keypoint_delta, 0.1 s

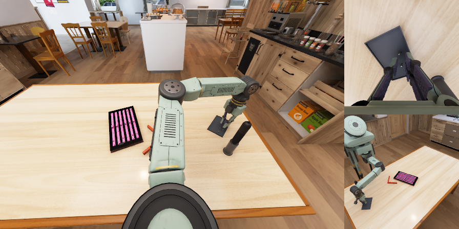R 313 518 446, -10 99 -5, 49 0 -87, 18. Base. Head -2 45. Camera 558, 0 71 71, 100 0 0

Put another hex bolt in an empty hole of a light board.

R496502500516500513495500505
